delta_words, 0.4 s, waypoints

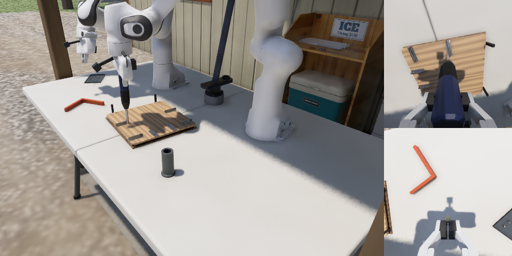R -553 406 1459, -9 94 -33, -59 22 78, 2. L -267 378 1067, -1 100 0, -40 -1 92, 33. Camera 587, 0 48 88, 100 0 0

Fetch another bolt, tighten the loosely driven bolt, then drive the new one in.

R right 35 down 3 near 84 tipnear 8 ccw 17 tipleft 13 close 2 L left 37 up 85 away 13 ccw 3 close 33
